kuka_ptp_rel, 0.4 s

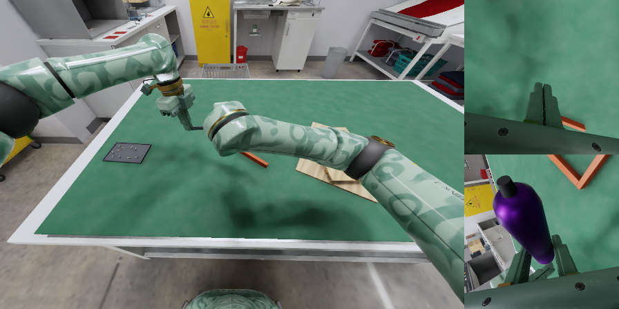R joints 86 12 -75 113 64 -123 27, 574 26 161, 79 12 -60, -60 -10 -80, 31. L joints 111 26 -96 69 137 -103 140, 628 150 117, -6 -14 -99, 91 -41 0, 1. Torso joints 189. Base. Head 0 50. Camera 214 0 457, 65 0 -76, 0 -100 0

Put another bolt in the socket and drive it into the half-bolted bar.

R: PTP_REL {A1 -0.10, A2 0.39, A3 0.09, A4 0.76, A5 0.38, A6 -0.56, A7 0.40}
R: GRIP(0.4)
L: GRIP(0.0)
